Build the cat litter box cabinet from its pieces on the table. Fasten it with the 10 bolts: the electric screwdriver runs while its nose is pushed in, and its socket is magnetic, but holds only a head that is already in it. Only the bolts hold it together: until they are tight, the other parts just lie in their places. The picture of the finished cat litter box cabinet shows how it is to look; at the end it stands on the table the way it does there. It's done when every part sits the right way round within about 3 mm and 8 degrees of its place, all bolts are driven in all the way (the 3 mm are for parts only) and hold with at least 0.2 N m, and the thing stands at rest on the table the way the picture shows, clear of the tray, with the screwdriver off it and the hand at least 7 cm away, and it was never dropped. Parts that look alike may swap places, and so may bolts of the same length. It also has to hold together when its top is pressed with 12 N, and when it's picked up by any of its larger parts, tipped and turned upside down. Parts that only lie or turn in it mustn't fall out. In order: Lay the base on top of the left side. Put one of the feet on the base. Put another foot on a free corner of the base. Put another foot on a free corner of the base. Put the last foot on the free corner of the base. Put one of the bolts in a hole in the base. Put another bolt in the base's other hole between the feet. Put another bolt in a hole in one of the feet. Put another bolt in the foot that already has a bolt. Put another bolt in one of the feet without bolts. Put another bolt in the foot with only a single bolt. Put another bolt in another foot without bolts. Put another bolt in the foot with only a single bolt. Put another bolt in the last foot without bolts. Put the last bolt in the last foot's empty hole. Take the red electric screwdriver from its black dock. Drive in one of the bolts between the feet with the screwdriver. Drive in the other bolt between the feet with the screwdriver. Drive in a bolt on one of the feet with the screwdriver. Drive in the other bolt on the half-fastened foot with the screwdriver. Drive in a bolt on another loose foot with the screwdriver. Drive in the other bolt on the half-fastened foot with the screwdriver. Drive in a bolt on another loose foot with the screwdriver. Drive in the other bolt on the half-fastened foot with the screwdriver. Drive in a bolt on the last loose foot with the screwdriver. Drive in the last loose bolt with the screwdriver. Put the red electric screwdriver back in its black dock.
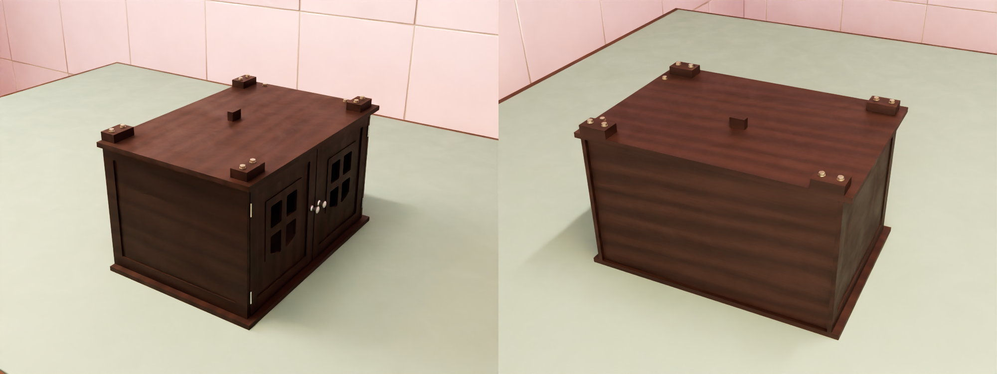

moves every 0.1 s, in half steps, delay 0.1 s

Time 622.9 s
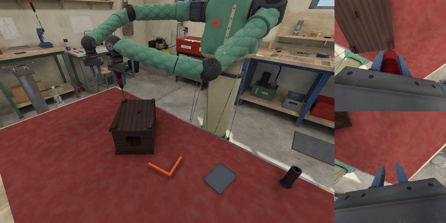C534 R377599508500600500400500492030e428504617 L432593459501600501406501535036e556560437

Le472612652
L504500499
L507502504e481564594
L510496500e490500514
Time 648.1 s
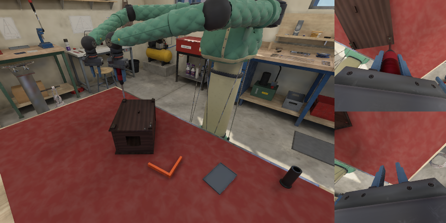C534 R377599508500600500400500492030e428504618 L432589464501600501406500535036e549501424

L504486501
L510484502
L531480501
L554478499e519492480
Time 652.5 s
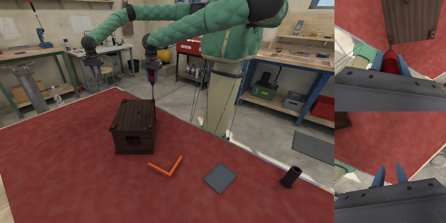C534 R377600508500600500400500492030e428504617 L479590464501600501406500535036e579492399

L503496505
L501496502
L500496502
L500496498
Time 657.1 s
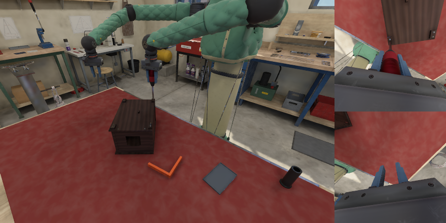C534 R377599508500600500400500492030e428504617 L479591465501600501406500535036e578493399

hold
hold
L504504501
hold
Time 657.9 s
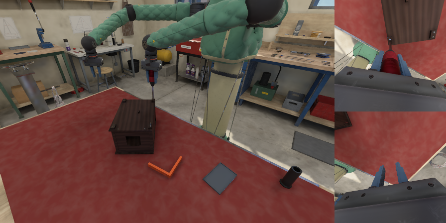C534 R377599508500600500400500492030e428504617 L479592465501600501406501535036e578493399

hold
L504504501
hold
hold
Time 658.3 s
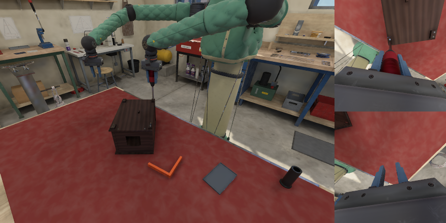C534 R377599508500600500400500492030e428504617 L478592465501600501406501535036e578493399

hold
L504504501
hold
hold
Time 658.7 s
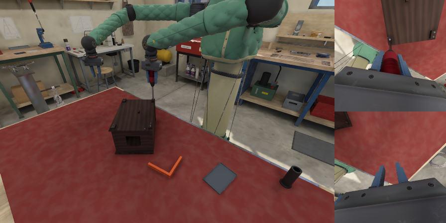C534 R377599508500600500400500492030e428504617 L478592465501600501406501535036e578493399

hold
L504504501
hold
hold
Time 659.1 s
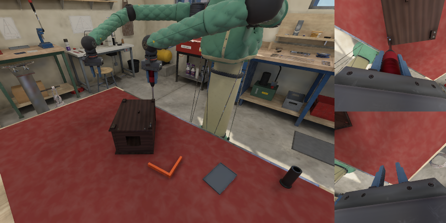C534 R377599508500600500400500492030e428504617 L478592465501600501406501535036e578493399

L504504501
hold
hold
hold
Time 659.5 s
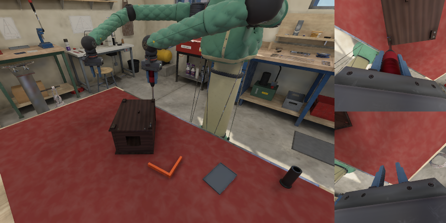C534 R377599508500600500400500492030e428504617 L478592465501600501406501535036e578493399

L504504501
hold
hold
L504504501
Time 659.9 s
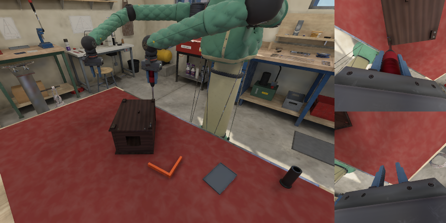C534 R377599508500600500400500492030e428504617 L478592465501600501406501535036e578494399

hold
hold
L504504501
hold
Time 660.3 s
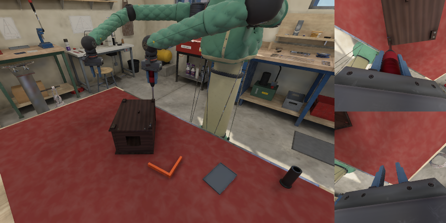C534 R377599508500600500400500492030e428504617 L478593465501600501406501535036e578494399

hold
hold
hold
Le564918517
Re497506479
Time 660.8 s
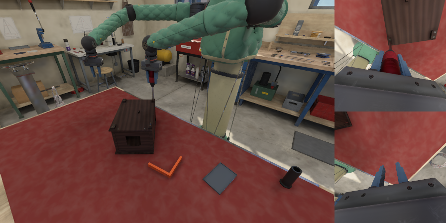C534 R377599508500600500400500492030e428504617 L478592465501600500406501535036e578494399

L506504493
L507508473
hold
hold
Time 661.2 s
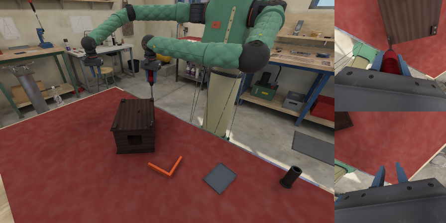C534 R376600508500600500400500492030e428504617 L477592467500600503407499536036e584535399

hold
hold
L507504496e480508514
L505500495
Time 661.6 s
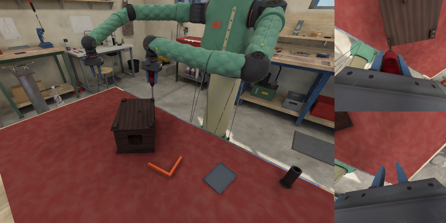C534 R377599508500600500400500492030e428504617 L478592465498600503406497535037e588545400

L505496497
L507490498
L509486498
L509480498
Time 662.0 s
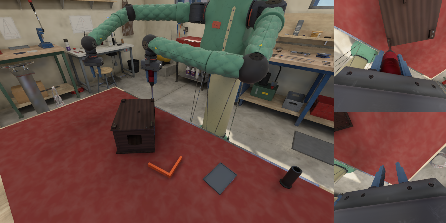C534 R376600507500600500400500492030e428504617 L478592465499600502406498535037e588546400

L504476499
hold
hold
hold
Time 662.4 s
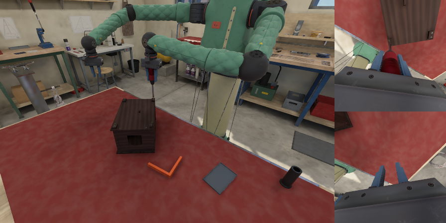C534 R377599508500600500400500492030e428504617 L478589465501600501406500535037e586544400

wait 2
L504494501
hold
L504492501
L502490499
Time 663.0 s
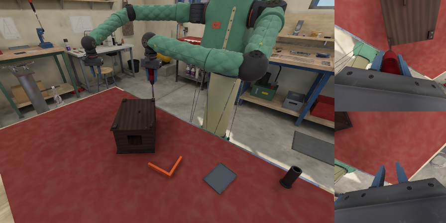C534 R377599508500600500400500492030e428504618 L478589465501600501406500535037e586544400

L503484486
L507480473
L506482466
L506490468
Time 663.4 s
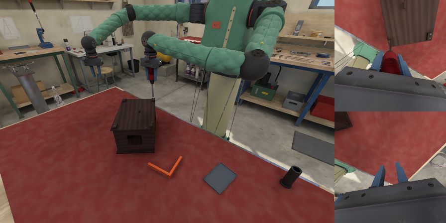C534 R377600508500600500400500492030e428504617 L478587462501600501406500535037e588543399

L505496479
hold
hold
hold
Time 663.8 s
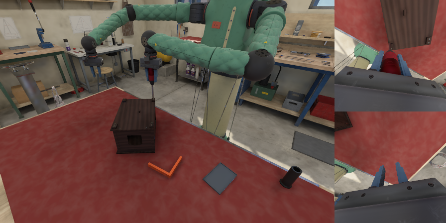C534 R377599508500600500400500492030e428504618 L479586457501600501406500535037e590542398

hold
hold
hold
hold
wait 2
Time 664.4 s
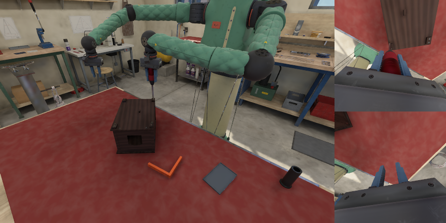C534 R377599508500600500400500492030e428504618 L479586458501600501406500535037e590542398

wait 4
L502494500498500501500
L502494499493500502500
L502494499493500502500
hold
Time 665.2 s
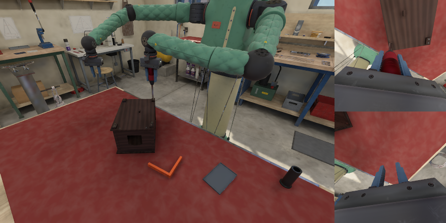C534 R377600508500600500400500492030e428504618 L478586457500600499406500535037e589542398

hold
hold
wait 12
L502498507
L504502519
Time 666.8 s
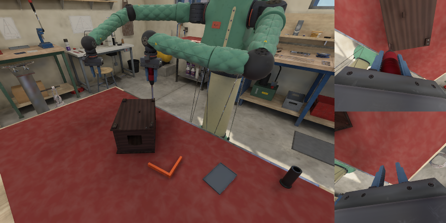C534 R377599508500600500400500492030e428504618 L478586457499600497406500535037e589541398

L506506528
L505508524
L504506511
L503504503
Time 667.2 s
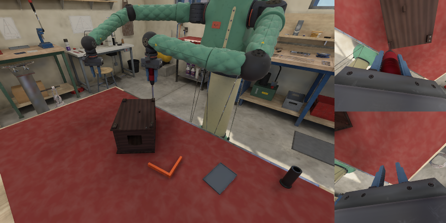C534 R377600508500600500400500492030e428504618 L478589462499600497406500535037e588543399

L504502501
L506500499e493498504
L504500501
L499498504
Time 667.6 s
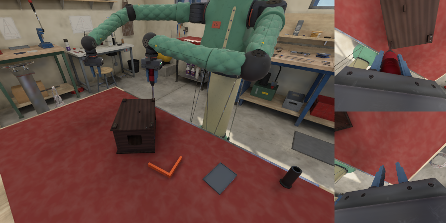C534 R377599508500600500400500492030e428504617 L479589462499600497406500535037e588543399

L495496505
hold
L500496500500500502500
L502496499
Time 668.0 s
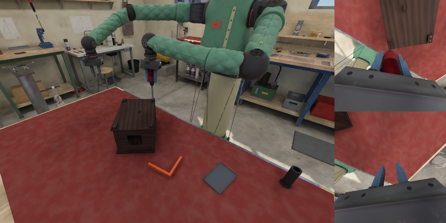C534 R377600508500600500400500492030e428504617 L478590462500600497406501535037e586543400

L504494499
L506494501
L505496503
hold
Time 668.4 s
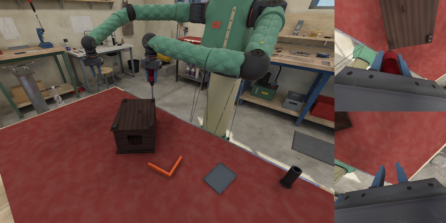C534 R377599508500600500400500492030e428504617 L478590462499600497406501535037e587543400

L503496505
L501496504
L499496504
L498494501
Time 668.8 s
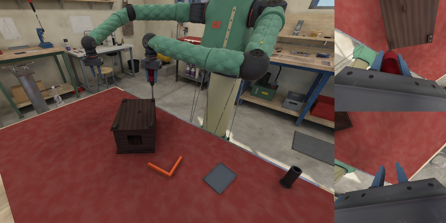C534 R377600508500600500400500492030e428504617 L478590463500600496406501535037e587543400

L500494500
L502496500
L504498501
hold
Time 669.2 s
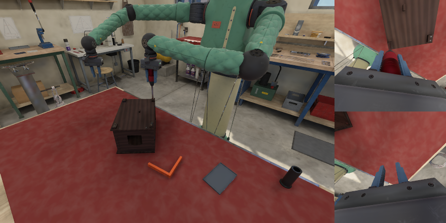C534 R377599508500600500400500492030e428504617 L478590462500600496406501535037e586543400

hold
hold
L502496500
L502498500
L502500500
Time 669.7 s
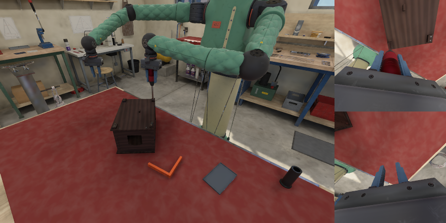C534 R377600508500600500400500492030e428504617 L478590462500600496406501535037e587543400

L502502500
hold
L502502500
L502504500
hold
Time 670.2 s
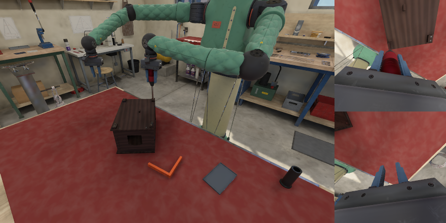C534 R377599508500600500400500492030e428504617 L478590462500600497406501535037e587543400

hold
hold
L502504500
L502504500
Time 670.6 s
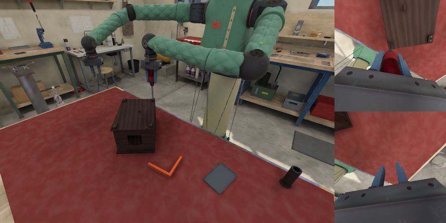C534 R377599508500600500400500492030e428504617 L478590462500600497406502535037e587543400

hold
hold
hold
hold
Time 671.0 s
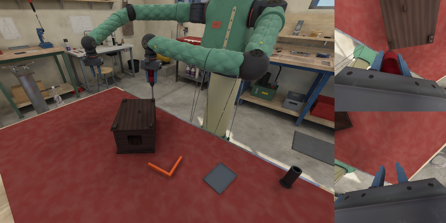C534 R377599508500600500400500492030e428504617 L478591462501600496406502535037e586543400

L501504502
hold
hold
hold
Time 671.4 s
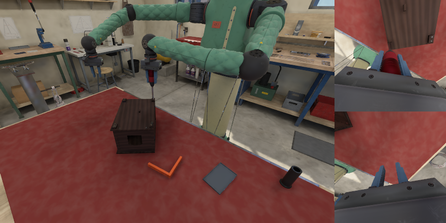C534 R377599508500600500400500492030e428504617 L478591462501600496406502535037e586543400

hold
hold
hold
hold
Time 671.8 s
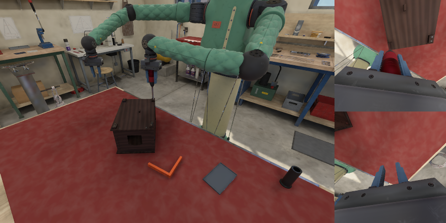C534 R377599508500600500400500492030e428504617 L478591462501600496406502535037e586543400

hold
hold
hold
hold
